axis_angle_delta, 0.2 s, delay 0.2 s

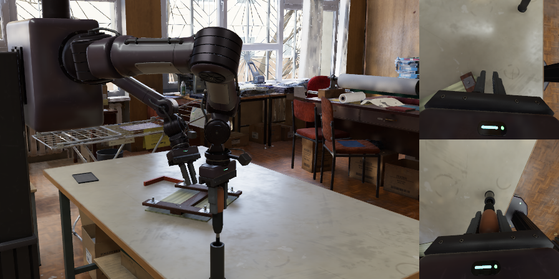R 368 -281 216, 0 -1 -100, -93 -36 0, 34. L 511 94 165, 1 -51 -86, -100 -1 -1, 16. Base. Camera -294 -1243 651, 54 82 -21, 83 -55 0

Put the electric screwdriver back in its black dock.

right position: -0.1 0.0 -3.4; rotation: 0.36 -0.72 0.59 0.1; gripper: 0.1
left position: 0.0 0.0 0.0
base: 0.0 0.0 0.0
